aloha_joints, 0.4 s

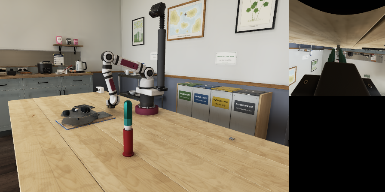R joints 11 64 131 -112 79 -6, 171 -260 26, -27 -88 -38, 95 -30 1, 11. Camera 809 1027 377, -60 -78 -19, -80 61 1
[0.188, 1.112, 2.286, -1.960, 1.374, -0.099, 0.14]

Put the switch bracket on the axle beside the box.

[0.302, 0.999, 2.061, -1.550, 1.311, -0.367, 0.14]
